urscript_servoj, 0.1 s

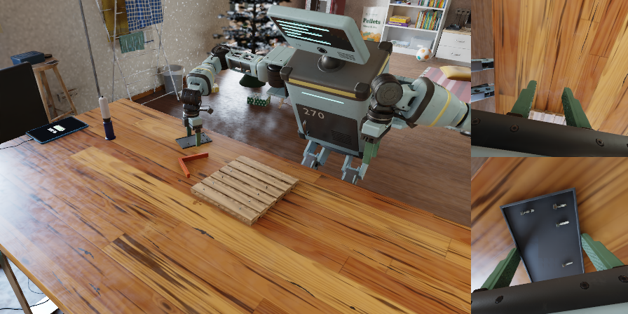R joints 106 99 -92 115 -96 72 -139, 341 -529 13, 0 0 -100, 41 91 0, 96. L joints 140 58 -82 115 -70 107 -32, 432 279 267, -1 0 -100, 100 -4 -1, 41. Torso joints 340. Base. Camera 1392 498 818, -68 -51 -53, -60 80 1
servoj([1.8473, 1.7319, -1.6141, 2.0112, -1.6680, 1.2615, -2.4305]) # right
rq_move(33) # right
servoj([2.4400, 1.0191, -1.4311, 2.0126, -1.2300, 1.8593, -0.5529]) # left
rq_move(159) # left
set_torso([0.340])
set_base([0.000, 0.000, 0.0000])

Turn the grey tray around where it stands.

servoj([1.8449, 1.7305, -1.6136, 2.0078, -1.6669, 1.2598, -2.4328]) # right
rq_move(0) # right
servoj([2.4402, 1.0183, -1.4316, 2.0133, -1.2311, 1.8593, -0.5511]) # left
